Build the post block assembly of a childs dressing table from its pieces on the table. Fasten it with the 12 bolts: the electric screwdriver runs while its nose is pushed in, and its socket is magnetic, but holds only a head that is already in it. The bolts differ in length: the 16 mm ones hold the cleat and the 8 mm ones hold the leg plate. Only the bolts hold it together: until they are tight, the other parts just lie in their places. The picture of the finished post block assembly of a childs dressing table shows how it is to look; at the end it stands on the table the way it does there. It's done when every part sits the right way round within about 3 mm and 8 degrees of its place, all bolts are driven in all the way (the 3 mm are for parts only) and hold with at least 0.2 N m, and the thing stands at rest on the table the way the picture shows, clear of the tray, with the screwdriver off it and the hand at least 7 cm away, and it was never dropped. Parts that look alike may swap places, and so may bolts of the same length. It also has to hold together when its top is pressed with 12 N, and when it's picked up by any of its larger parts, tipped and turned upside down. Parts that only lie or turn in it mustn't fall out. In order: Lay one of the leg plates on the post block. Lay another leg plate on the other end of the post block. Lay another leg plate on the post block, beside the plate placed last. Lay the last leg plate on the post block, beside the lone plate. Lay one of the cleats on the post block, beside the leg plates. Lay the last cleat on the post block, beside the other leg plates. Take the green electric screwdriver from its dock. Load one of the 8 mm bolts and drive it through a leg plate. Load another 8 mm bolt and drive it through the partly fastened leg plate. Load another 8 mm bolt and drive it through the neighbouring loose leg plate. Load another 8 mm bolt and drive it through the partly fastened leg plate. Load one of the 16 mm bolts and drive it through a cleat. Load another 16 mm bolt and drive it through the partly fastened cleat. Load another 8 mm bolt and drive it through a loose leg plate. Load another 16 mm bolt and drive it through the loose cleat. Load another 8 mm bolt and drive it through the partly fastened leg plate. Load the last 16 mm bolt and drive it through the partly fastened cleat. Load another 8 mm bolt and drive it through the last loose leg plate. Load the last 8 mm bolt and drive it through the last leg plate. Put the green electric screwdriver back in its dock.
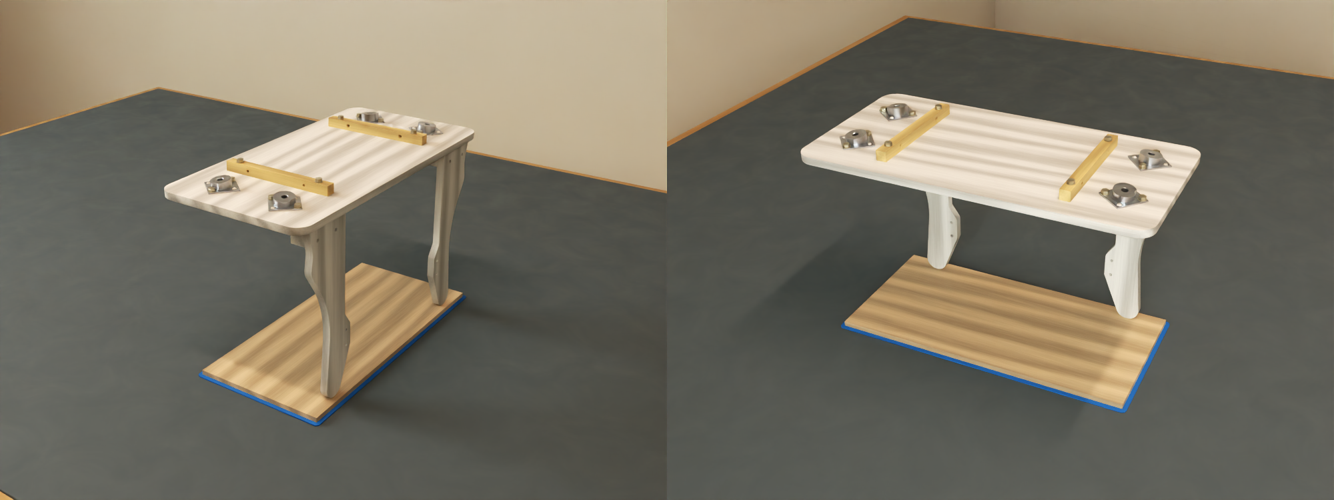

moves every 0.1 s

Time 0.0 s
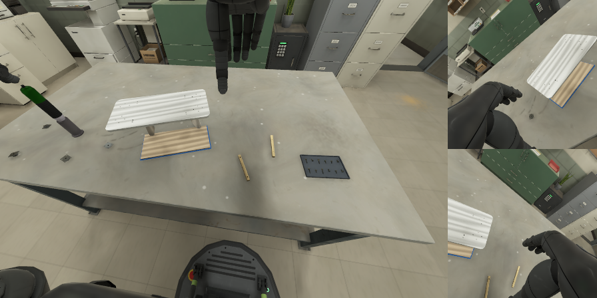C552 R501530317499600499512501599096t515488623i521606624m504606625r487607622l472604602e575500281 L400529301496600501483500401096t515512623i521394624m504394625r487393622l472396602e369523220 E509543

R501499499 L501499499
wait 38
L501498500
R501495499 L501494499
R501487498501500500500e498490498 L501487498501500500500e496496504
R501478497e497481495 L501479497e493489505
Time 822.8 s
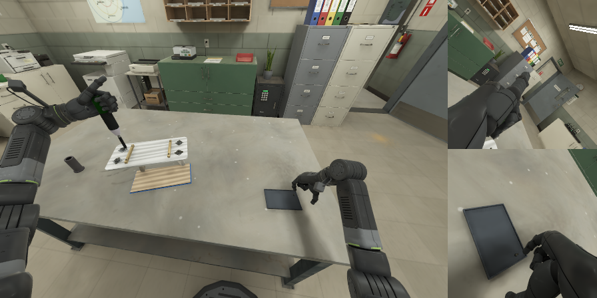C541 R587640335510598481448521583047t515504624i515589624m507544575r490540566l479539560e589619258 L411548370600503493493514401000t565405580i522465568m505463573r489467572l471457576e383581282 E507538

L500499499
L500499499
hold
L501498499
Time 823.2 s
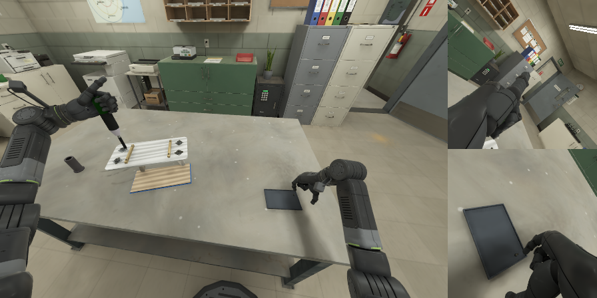C541 R587640335510598481448521583047t515504624i515589624m507544575r490540566l479539560e589619258 L410549370600503493493514401000t565405580i522465568m505463573r489467572l471457576e384581282 E507538

L501498499
L502499499
L502499498
L502499497e497498497
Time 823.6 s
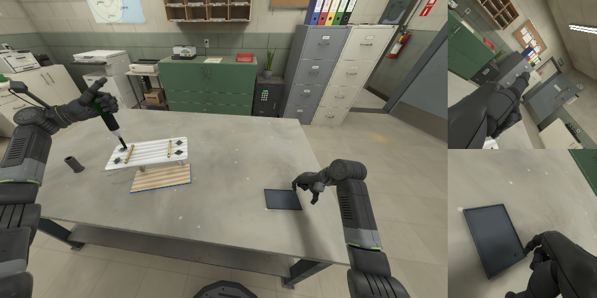C541 R587640335510598481448521583047t515504624i515589624m507544575r490540566l479539560e589619258 L410549370600502493493514401000t565405580i522465568m505463573r489467572l471457576e384581282 E507538

L501500497
L501502498
hold
L501498499
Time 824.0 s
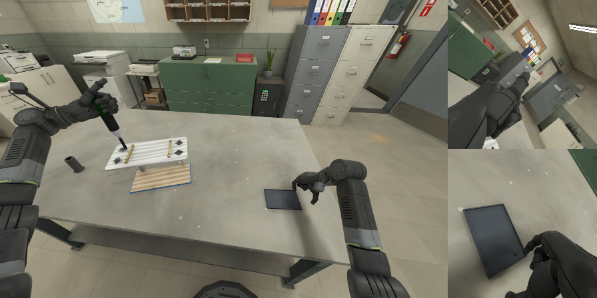C541 R587640335510598481448521583047t515504624i515589624m507544575r490540566l479539560e589619258 L410550370600503493493514401000t565405580i522465568m505463573r489467572l471457576e383580281 E507538

hold
hold
hold
hold
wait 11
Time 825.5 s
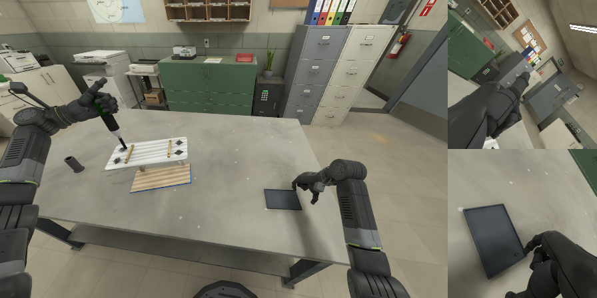C541 R587640335510598481448521583047t515504624i515589624m507544575r490540566l479539560e589619258 L410550370600503493493514401000t565405580i522465568m505463573r489467572l471457576e383580281 E507538

hold
L502500498500500501500
L503502498
L503503499
L503503499
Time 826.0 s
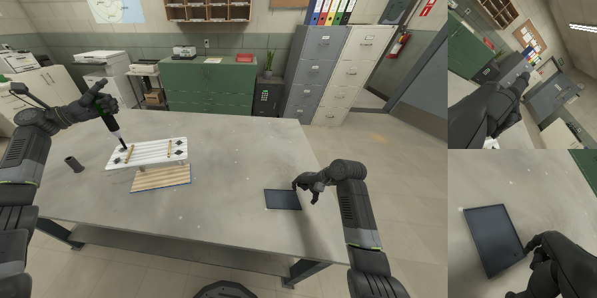C541 R587640335510598481448521583047t515504624i515589624m507544575r490540566l479539560e589619259 L411550370600504493493514401000t565405580i522465568m505463573r489467572l471457576e383581281 E507538

L502503500
L502503499
L502503500
L502503500
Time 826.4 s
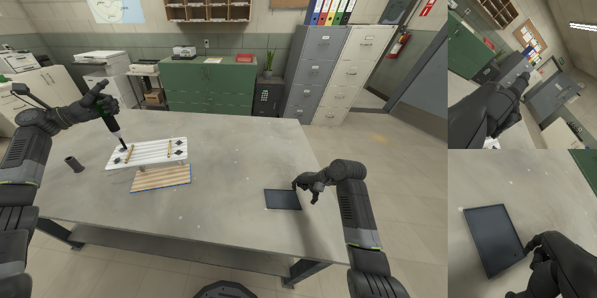C541 R587640335510598481448521583047t515504624i515589624m507544575r490540566l479539560e589619259 L411551370600504493492514401000t565405580i522465568m505463573r489467572l471457576e383581281 E507538

L502503500
L502504500
hold
hold
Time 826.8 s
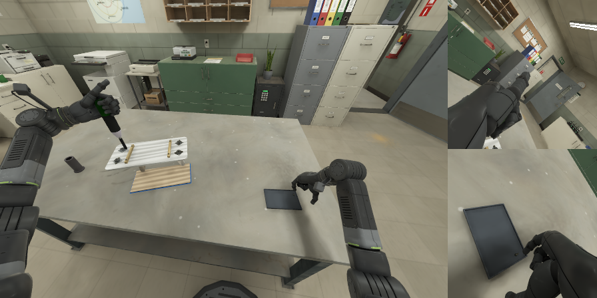C541 R587640335510598481448521583047t515504624i515589624m507544575r490540566l479539560e589619259 L411551370600505493492514401000t565405580i522465568m505463573r489467572l471457576e383581281 E507538

hold
hold
hold
Le514516509
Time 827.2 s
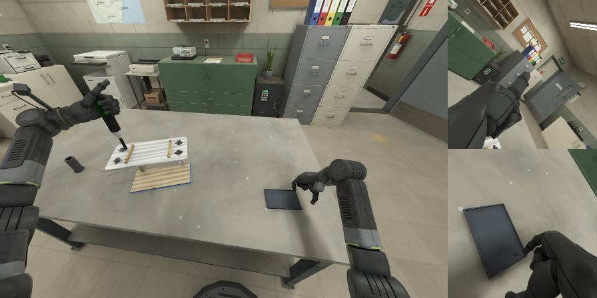C541 R587640335510598481448521583047t515504624i515589624m507544575r490540566l479539560e589619259 L411551370600505493492514401000t565405580i522465568m505463573r489467572l471457576e383581281 E507538

R501501500 L501503500
R501504500 L502505501
R501506500
R500509499
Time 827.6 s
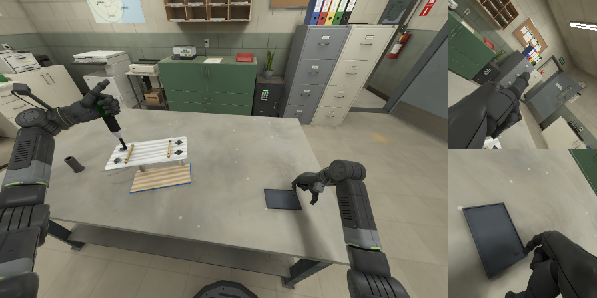C541 R587641335510598481448521583047t515504624i515589624m507544575r490540566l479539560e589620258 L411551370600505493492514401000t565405580i522465568m505463573r489467572l471457576e386584283 E507538

R500509499 L501504500
R500507498 L501504500
R500504496 L501504500
R499501493
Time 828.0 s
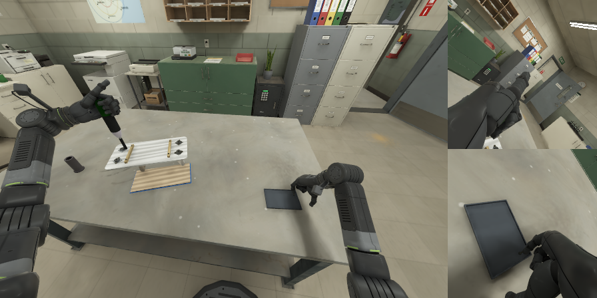C541 R587644335510598481448521583047t515504624i515589624m507544575r490540566l479539560e588621257 L412551370600505493492514401000t565405580i522465568m505463573r489467572l471457576e386584283 E507538

R500500492
R500499492 L501505500
R500500493
R499500493
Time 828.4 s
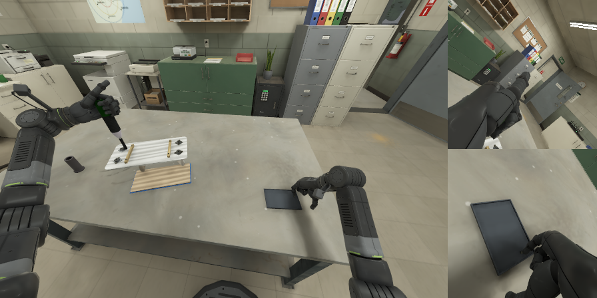C541 R587644332510598481448521583047t515504624i515589624m507544575r490540566l479539560e589622254 L411552369600505493492515401000t565405580i522465568m505463573r489467572l471457576e386585283 E507538

R499499493
R499499492
R499499492
R500499492
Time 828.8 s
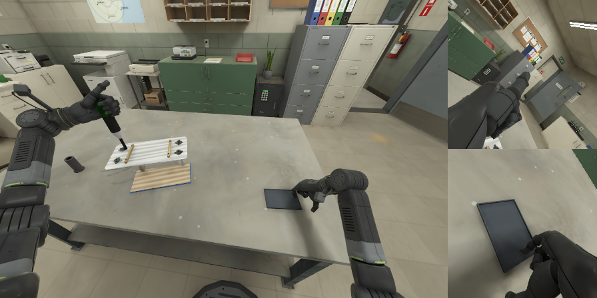C541 R586644329510598482449521583047t515504624i515589624m507544575r490540566l479539560e589623252 L411552369600506493492515401000t565405580i522465568m505463573r489467572l471457576e386585283 E507538

R500499492 L501505501
R500500492
R499500492
R500499493 Li500500495
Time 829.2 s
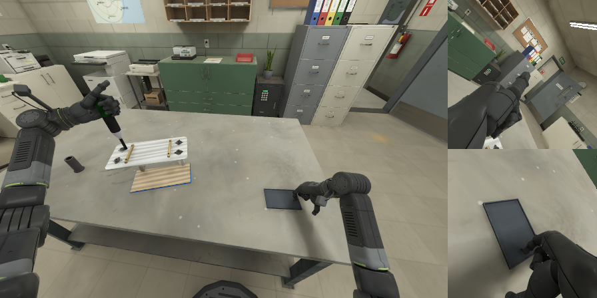C541 R586644326510598482448521583047t515504624i515589624m507544575r490540566l479539560e589624249 L411552370600506493493515401000t565405580i522465568m505463573r489467572l471456576e386585283 E507538

R500499493
R500500494
hold
R500498500
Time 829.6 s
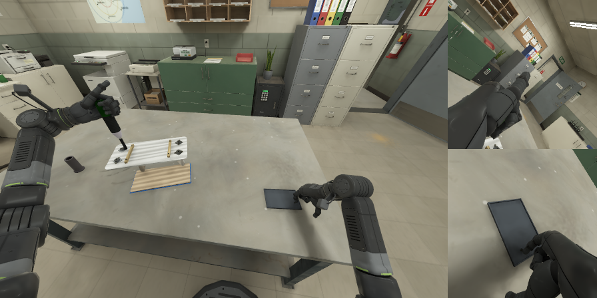C541 R586644324510598482448521583047t515504624i515589624m507544575r490540566l479539560e589624247 L411552369600506493492515401000t565405580i522466567m505463573r489467572l471456576e386585283 E507538

R501494501
R501489502
R500488504501500501500
R500491507504500502500
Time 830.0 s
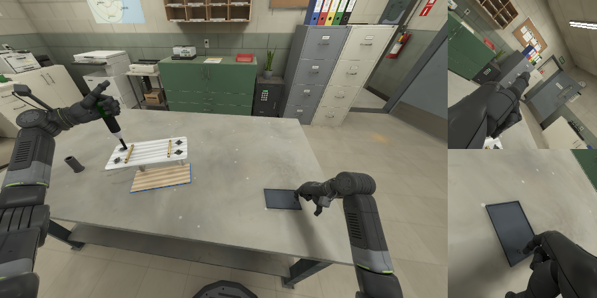C541 R586641324510598482448521583047t515504624i515589624m507544575r490540566l479539560e590623249 L411552369600506493492515401000t565405580i522466567m505463573r489467572l471456576e386585283 E507538

R499498512507500504500t500503495i500494491
R499507516510500506500t500508488i501489484
R499512517511500507500t500511484i501489486
R500511515509500506500t501511488i502490493
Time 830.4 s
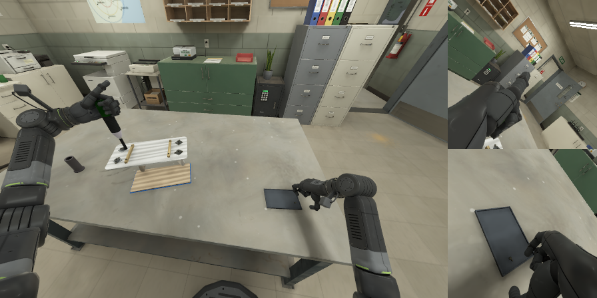C541 R586643330503600494447507585032t516513612i516578609m507544575r490540566l479539560e588625248 L411552369600506493492515401000t565405580i522466567m505463573r489467572l471456576e386585283 E507538

R499507510506500503500t501511494i501490499
R500503505t501510498i501488500
Rt501510499i500495500
R500500500501500500500i501496500
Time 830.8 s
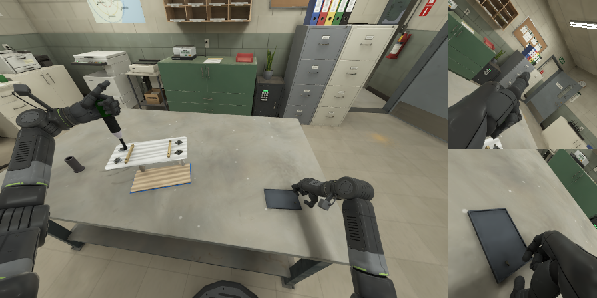C541 R585645333500600499447501585013t517526606i517565608m507544575r490540566l479539560e587625247 L411552369600506493492515401000t565405580i522466567m505463573r489467572l471456576e386585283 E507538

Rt501504500i501495500
Rt500504500i500497499
Rt500500499i501494498m500499499r500500499l500500499
Rt501508496i502488494m500500497r500500497l500500497
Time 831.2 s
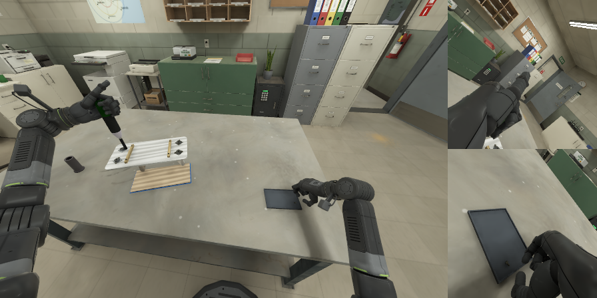C541 R585645333500600500447501585006t517531606i518561607m507544574r490540566l479539560e586626247 L411552369600506493492515401000t565405580i522466567m505463573r489467572l471456576e386585283 E507538

Rt502514492i504482490m500500497
Rt502515492i503486492m500500497r500500497l501500497
Rt499496503i498510506m500500502r500500502l500500502
Rt499495503r500500502l500500502
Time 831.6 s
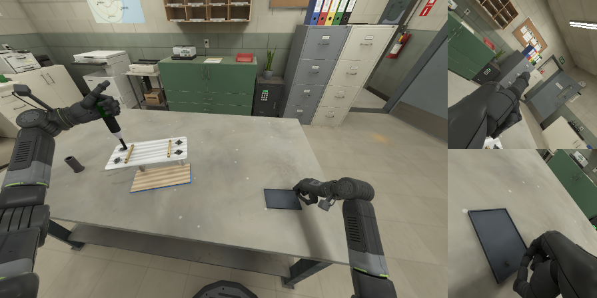C541 R585645333500600500447501585000t518539603i520551603m507544571r490540563l479539557e586626247 L411552369600506493492515401000t565405580i522466567m505463573r489467572l471456576e386585283 E507538

Rt499495503
Rt500497502r500500501l500500501
hold
hold
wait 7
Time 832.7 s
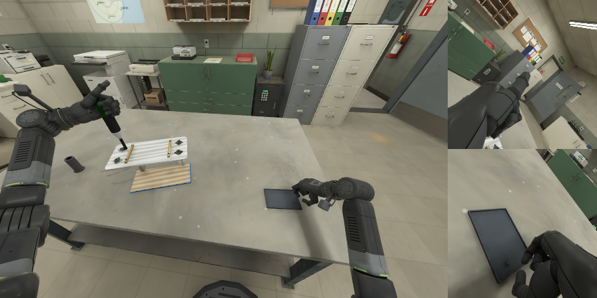C541 R585645333500600499447501585003t518534606i518560608m507544574r490540566l479539559e586626247 L411552369600506493492515401000t565405580i522466567m505463573r489467572l471456576e386585283 E507538

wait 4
Rt500499500i500501499
R500497500t499493500i499507499 L500502501
R500494500t499489501i499512500 L498500502
R501490495499500500500t497485501i498515500 L497497502
R502488488498500499500t498485507i498516508e501499497 L498496501
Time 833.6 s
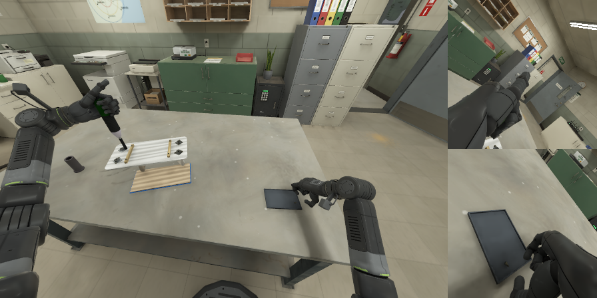C541 R585644332500600499447501585020t516522607i517572608m507544574r490540566l479539559e587625247 L411551370600505493492514401000t565405580i522466567m505463573r489467572l471456576e386584284 E507538

R503490479494500497500t498485513i498517516 L499495500
R502494473490500495500t499487514i499509513 L499495499
R503497475488500493500t500492509i500503506 L500493499
R502499482489500494500i500501502 L501491498
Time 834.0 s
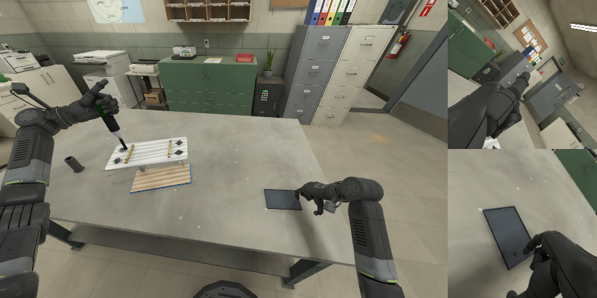C541 R586641323507599488448514584045t515505622i515588623m507544574r490540566l479539559e590625245 L410550370600503493492513401000t565405580i522466567m505463573r489467572l471456576e386584284 E507538

R502501490492500496500 L501486498
R502504495 L501482498i500499495
R501507498 L501480498
R500509499 L501479498
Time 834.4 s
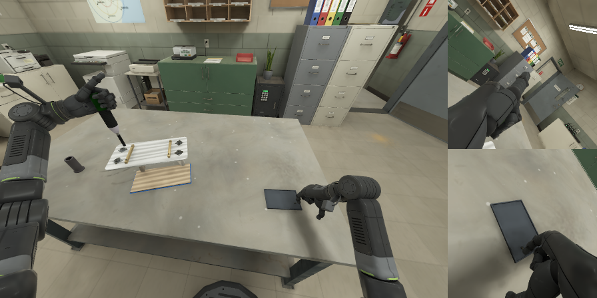C541 R587642320510598481448522583047t515505623i515589624m507544574r490540566l479539559e591624245 L410545370600503493493514401000t565405580i522466567m505464573r489467572l471456576e386581285 E507538

R499509500 L502484498
R500506501
R499503501
R497501503
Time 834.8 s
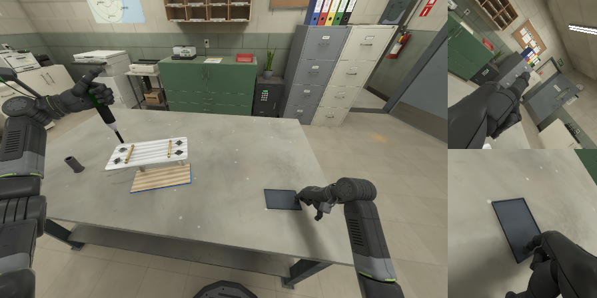C541 R586645321510598481448522583047t515505623i515589624m507544574r490540566l479539559e590625244 L410541370600503493493513401000t565405580i522466567m505464573r489467572l471456576e386580286 E507538

R496500504
R496499504
R498499503
R499499503
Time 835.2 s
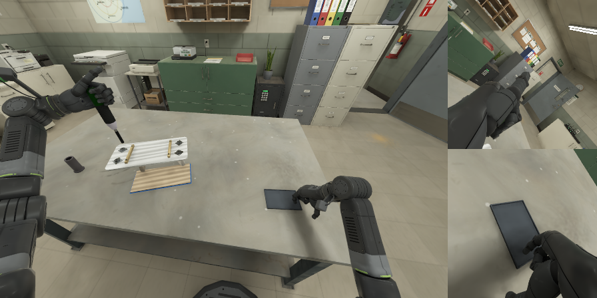C541 R585645323510598481448522583047t515505623i515589624m507544574r490540566l479539559e589625246 L410541370600503493493514401000t565405580i522466567m505464573r489467572l471456576e386580286 E507538

R500499501
R501497499
R501492497
R502486497500499500500
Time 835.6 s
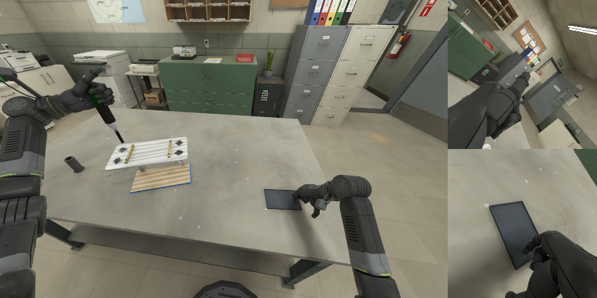C541 R585644323510598481448522583047t515505623i515589624m507544574r490540566l479539559e589624247 L411541370600503493493514401000t565405580i522466567m505464573r489467572l471456576e386580286 E507538

R501485499501493501500
R500489502501485502500i500499498
R498495504501477503500t500504495i500493490
R498499504501471503500t500510487i501489484e507491514 L501497499
